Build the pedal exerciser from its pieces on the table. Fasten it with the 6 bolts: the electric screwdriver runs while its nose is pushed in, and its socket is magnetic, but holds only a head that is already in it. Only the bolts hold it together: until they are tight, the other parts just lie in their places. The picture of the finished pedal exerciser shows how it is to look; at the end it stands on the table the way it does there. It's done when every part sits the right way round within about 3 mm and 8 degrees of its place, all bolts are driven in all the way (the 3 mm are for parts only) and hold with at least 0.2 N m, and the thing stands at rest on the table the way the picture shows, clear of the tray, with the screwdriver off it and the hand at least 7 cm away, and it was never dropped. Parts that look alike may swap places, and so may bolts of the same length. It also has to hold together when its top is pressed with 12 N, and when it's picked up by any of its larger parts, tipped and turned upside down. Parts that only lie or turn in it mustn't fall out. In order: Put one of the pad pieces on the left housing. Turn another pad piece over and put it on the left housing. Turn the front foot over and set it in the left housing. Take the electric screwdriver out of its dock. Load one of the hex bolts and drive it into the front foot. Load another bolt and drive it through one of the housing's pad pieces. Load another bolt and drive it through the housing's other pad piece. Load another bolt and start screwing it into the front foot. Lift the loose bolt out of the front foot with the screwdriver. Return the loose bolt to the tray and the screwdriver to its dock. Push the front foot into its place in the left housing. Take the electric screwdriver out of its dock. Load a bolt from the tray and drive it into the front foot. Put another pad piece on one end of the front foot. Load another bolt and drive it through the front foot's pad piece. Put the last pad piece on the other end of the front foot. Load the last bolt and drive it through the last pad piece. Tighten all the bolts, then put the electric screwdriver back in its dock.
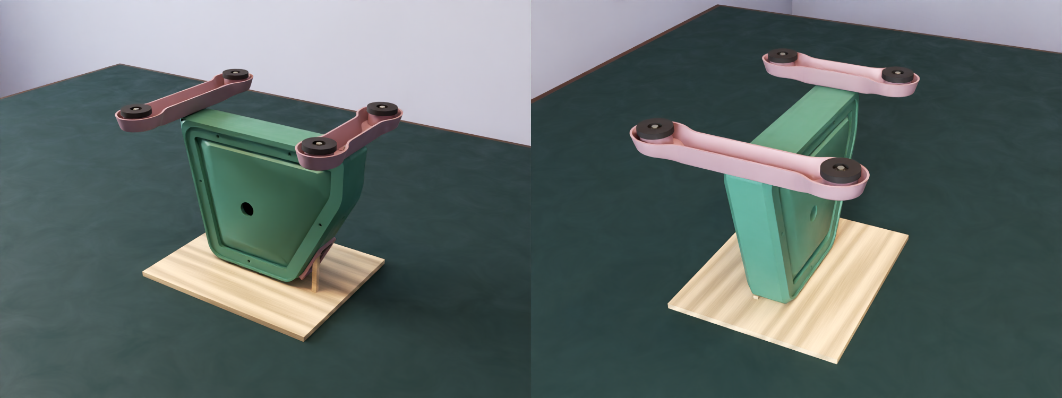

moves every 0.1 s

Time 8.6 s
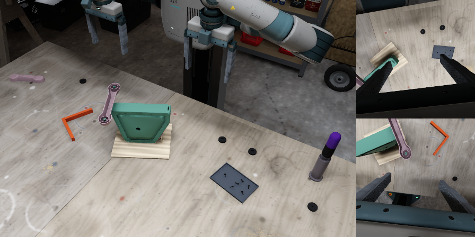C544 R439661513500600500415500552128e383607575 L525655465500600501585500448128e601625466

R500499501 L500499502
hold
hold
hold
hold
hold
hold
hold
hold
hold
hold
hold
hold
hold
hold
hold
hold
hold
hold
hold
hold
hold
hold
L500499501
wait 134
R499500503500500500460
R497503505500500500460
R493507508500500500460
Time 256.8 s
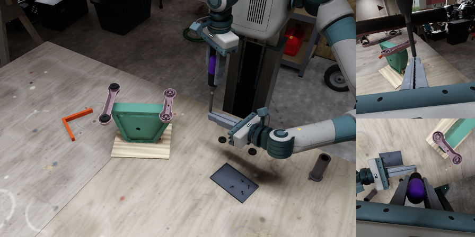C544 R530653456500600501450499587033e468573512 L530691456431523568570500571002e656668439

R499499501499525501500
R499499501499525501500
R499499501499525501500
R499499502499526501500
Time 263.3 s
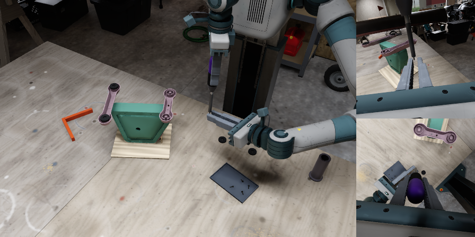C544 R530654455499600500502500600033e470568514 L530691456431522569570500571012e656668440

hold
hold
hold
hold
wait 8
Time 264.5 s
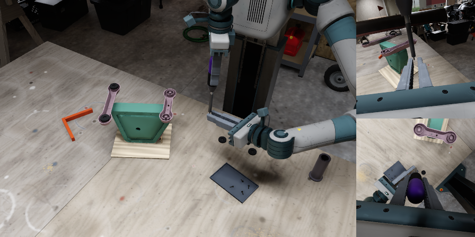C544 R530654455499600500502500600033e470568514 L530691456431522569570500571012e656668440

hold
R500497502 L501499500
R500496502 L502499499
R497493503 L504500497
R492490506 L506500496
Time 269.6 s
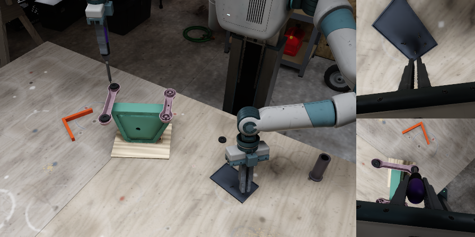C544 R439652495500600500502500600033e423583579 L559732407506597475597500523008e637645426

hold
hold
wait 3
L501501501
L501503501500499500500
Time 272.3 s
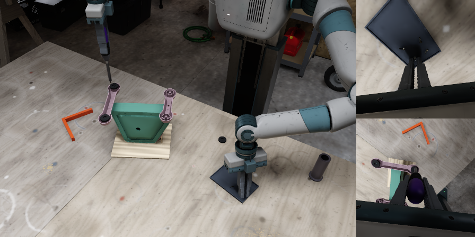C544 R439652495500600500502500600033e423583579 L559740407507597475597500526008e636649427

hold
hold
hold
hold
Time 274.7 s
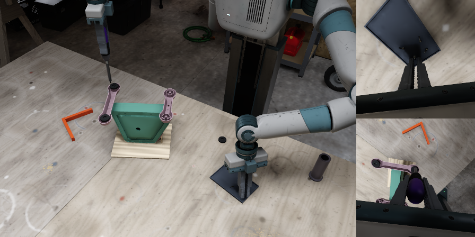C544 R439652495500600500502500600033e423583579 L559740407507597476597500526008e636649427

hold
hold
hold
hold
hold
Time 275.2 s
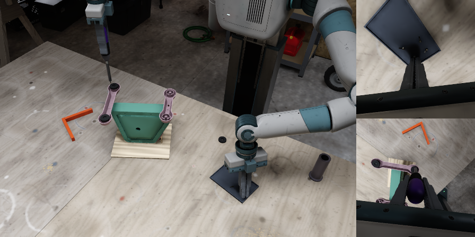C544 R439652495500600500502500600033e423583579 L559740407507597475597500526002e636649427

L501499501500500500496
hold
hold
L501499500500500500508
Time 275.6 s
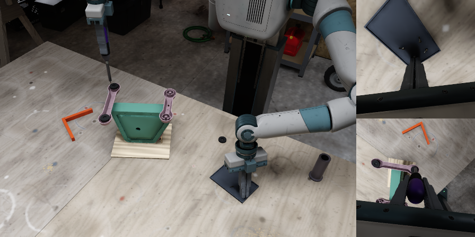C544 R439652495500600500502500600033e423583579 L559740407507597475597500526002e636649427

hold
hold
hold
L500499501500500500508
hold
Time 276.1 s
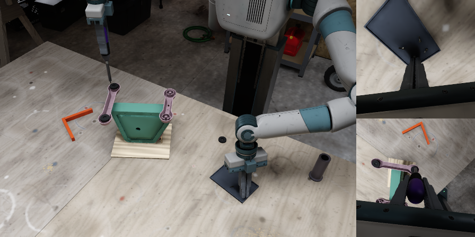C544 R439652495500600500502500600033e423583579 L559740407507597475597500526002e636649427

L500499501501500501500
L501497501
L500497502505500502500
L498498503512500503500
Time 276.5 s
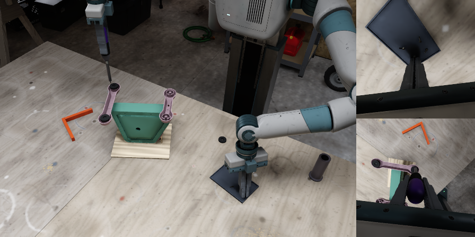C544 R439652495500600500502500600033e423583579 L559740407506597477597500526002e636649427

L496500504517500504500
L495501504519500505500
L496502504516500505500
L498503502
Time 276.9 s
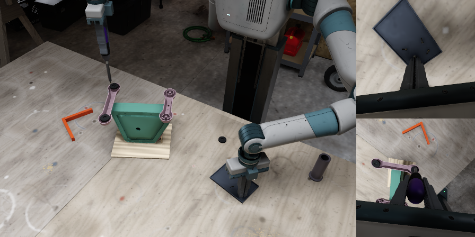C544 R439652495500600500502500600033e423583579 L557740408502600496597500526002e637649427

L499505501
L500505501
L500506501
hold
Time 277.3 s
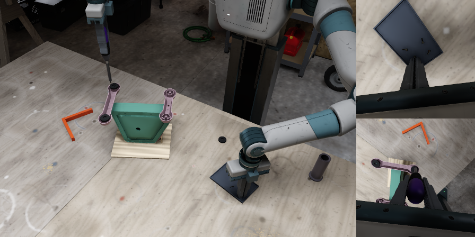C544 R439652496499600500502500600033e423583579 L557741408500600499597500526002e637650427

L501499500
L501499501
hold
hold
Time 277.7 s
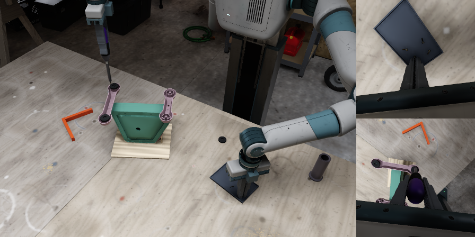C544 R439652495500600500502500600033e423583579 L557741408500600499597500526002e637650427

hold
hold
hold
hold
L501499501500500500492
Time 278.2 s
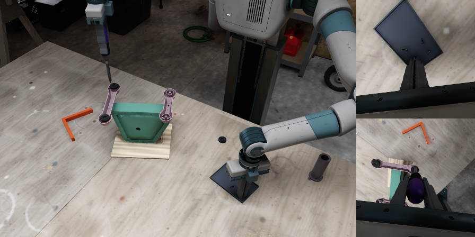C544 R439652495500600500502500600033e423583579 L557741408500600498597500526002e637650427

L501498501
hold
hold
L500498501
hold
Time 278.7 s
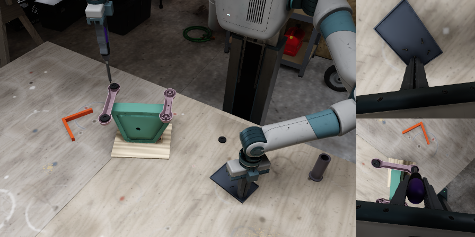C544 R439652495500600500502500600033e423583579 L557741408500600499597500526002e637649427

hold
hold
hold
hold
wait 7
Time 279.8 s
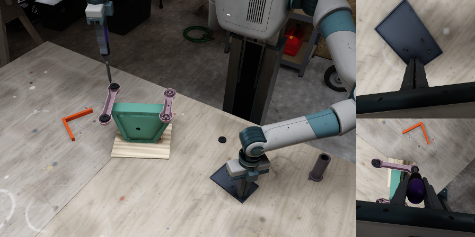C544 R439652495500600500502500600033e423583579 L557740408500600499597500526002e637649427

hold
hold
hold
hold
hold
hold
L501499500
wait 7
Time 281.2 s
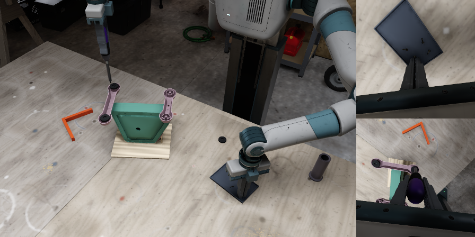C544 R439652495500600500502500600033e423583579 L557740408500600499597500526002e637649427

hold
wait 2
R503499500
R505500500
R507502498
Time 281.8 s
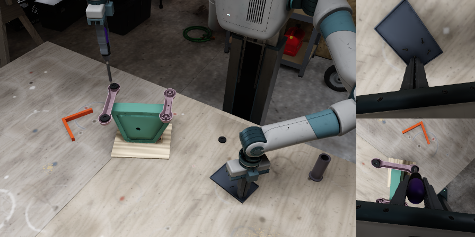C544 R440652495499600500502500600033e423583579 L557740408500600499597500526002e637649427

R509504498
R508504498
R507504499
hold
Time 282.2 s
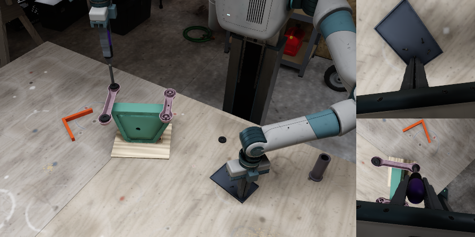C544 R442654494499600500502500600033e423583578 L557741408500600499597500526002e637649427

hold
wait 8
R501499501
R502501501
R502502501
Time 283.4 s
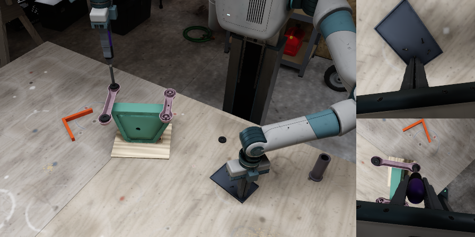C544 R442655494500600500502500600033e423584578 L557740408500600499597500526002e637649427

R502502501
R502502501
R502502502
R502503501
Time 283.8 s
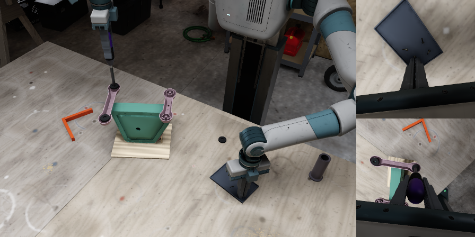C544 R442656494499600500502500600033e423584578 L557741408500600499597500526002e637649427

R501503501
R501504501
R501498501
hold
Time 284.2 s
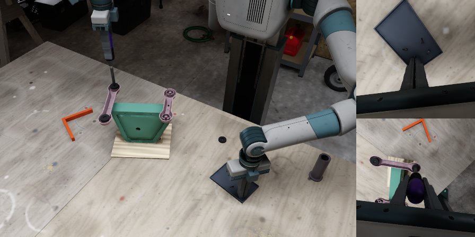C544 R442657495499600500502500600033e422584578 L557740408500600498597500526002e637649427

hold
hold
hold
hold
hold
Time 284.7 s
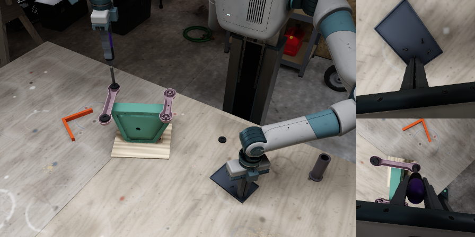C544 R442656495500600500502500600033e422584578 L557740408500600499597500526002e637649427

hold
hold
hold
hold
hold
R501498500
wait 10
R501500501
R501503501
R501506501
R501507501
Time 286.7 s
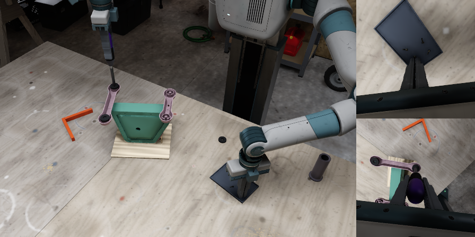C544 R442657494499600500502500600033e422585577 L557740408500600498597500526002e637649427

hold
hold
hold
R500504500
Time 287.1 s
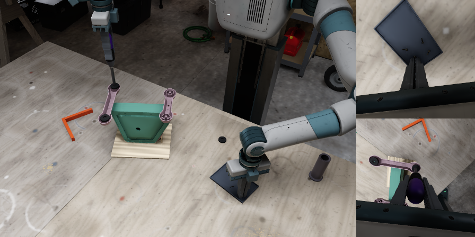C544 R443657494500600500502500600033e422585577 L557740408500600499597500526002e637649427

R499505501
hold
hold
hold
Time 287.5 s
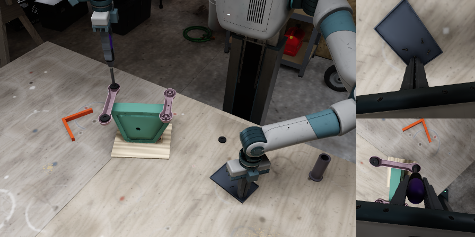C544 R442658494499600500502500600033e422585577 L557740408500600499597500526002e637649427

R501504501
hold
hold
hold
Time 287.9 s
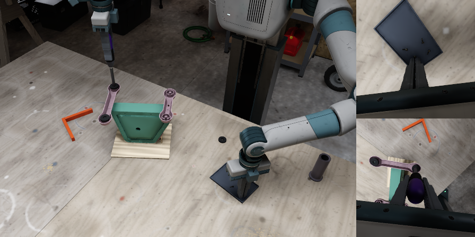C544 R442658494499600500502500600033e422585577 L557740408500600499597500526002e637649427

hold
hold
Re489544495
hold
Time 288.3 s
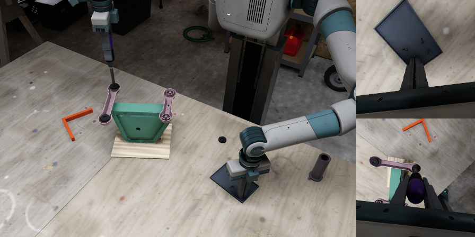C544 R442658494499600500502500600033e422586577 L557740408500600499597500526002e637649427

hold
hold
hold
hold
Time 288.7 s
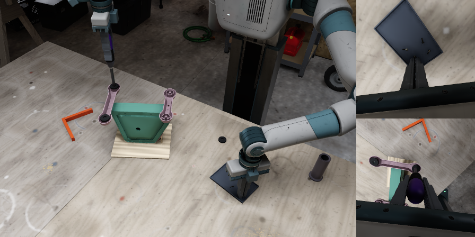C544 R442658494499600500502500600033e420595576 L557740408500600499597500526002e637649427

R501504501
R501505501
hold
hold
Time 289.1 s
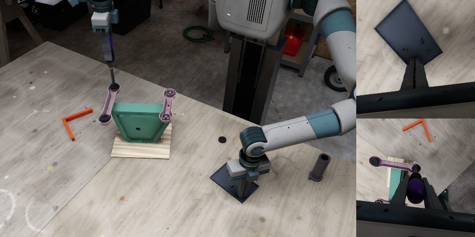C544 R442658494499600500502500600033e420596576 L557740408500600498597500526002e637649427

hold
hold
R501505501
hold
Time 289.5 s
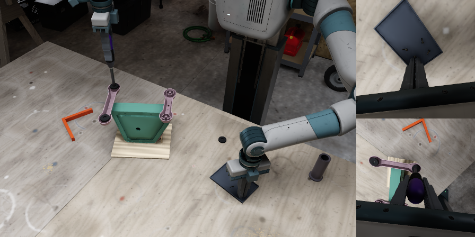C544 R442658494499600500502500600033e420596576 L557740408500600498597500526002e637649427

hold
hold
R501505501
hold
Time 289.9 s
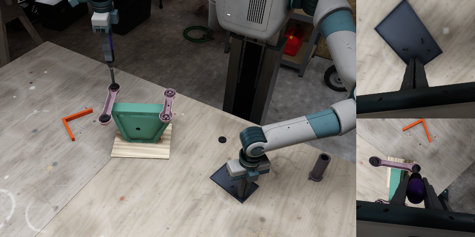C544 R442658494499600500502500600033e420596576 L557740408500600498597500526002e637649427

hold
hold
hold
R501505501
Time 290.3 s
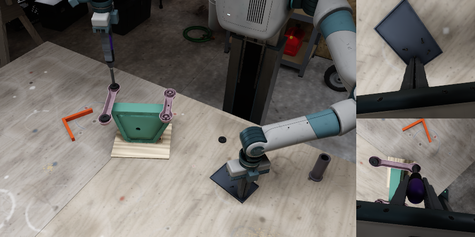C544 R442658494499600500502500600033e419596576 L557740408500600499597500526002e637649427

hold
hold
R501505501
hold
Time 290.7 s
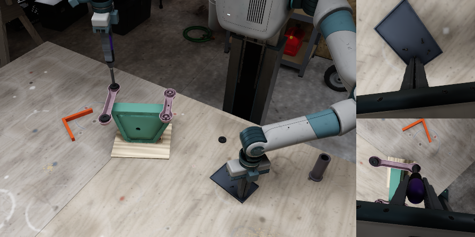C544 R442659494499600500502500600033e419596576 L557740408500600498597500526002e637649427

hold
hold
hold
hold
